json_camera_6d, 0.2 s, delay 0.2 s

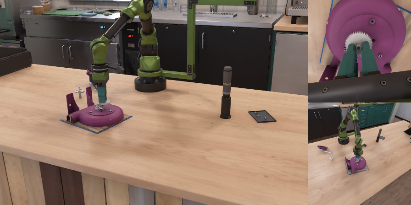R -218 -16 1536, 2 94 35, -8 35 -93, 14. Camera 614, -2 -93 -36
{"arm": {"position": [-0.218, -0.016, 1.536], "rotation": [0.996, 0.009, -0.085, -0.083, 0.354, -0.931], "gripper": 0.014}}

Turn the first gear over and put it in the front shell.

{"arm": {"position": [-0.217, -0.013, 1.536], "rotation": [0.996, 0.007, -0.087, -0.084, 0.348, -0.934], "gripper": 0.012}}
